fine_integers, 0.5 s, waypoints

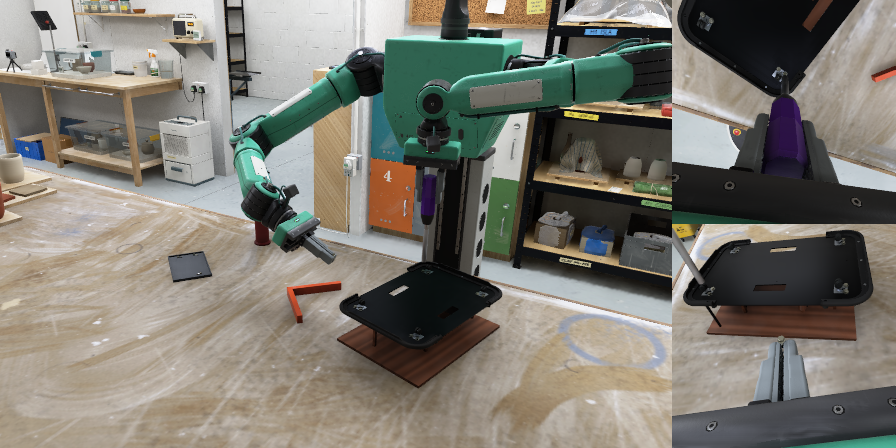R 610 -53 125, 0 89 -45, 100 0 0, 2. L 483 122 261, -4 -1 -100, 19 -98 0, 29. Base. Camera 1539 510 650, -80 -47 -38, -51 86 1
61040,-5317,12468,-15482,-15428,-9466,178,48348,12208,26115,31224,2939,-683,2863,0,0,0

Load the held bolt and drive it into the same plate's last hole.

60987,-5311,12507,-15483,-15430,-9467,287,48341,12319,27362,31270,2821,-732,0,2,12,0
